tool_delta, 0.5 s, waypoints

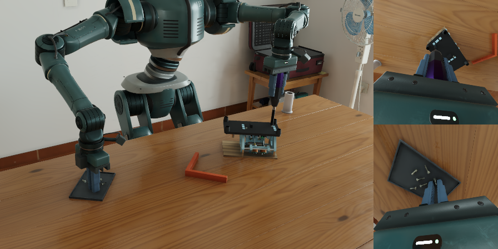R -239 671 1054, 0 100 1, 67 0 -75, 9. L 322 468 1362, -1 100 0, -82 0 -57, 32. Base. Camera 688, 2 40 91, 100 -4 0

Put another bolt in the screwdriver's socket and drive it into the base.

R500500501500500500491 L500500499500500500468 B500500500
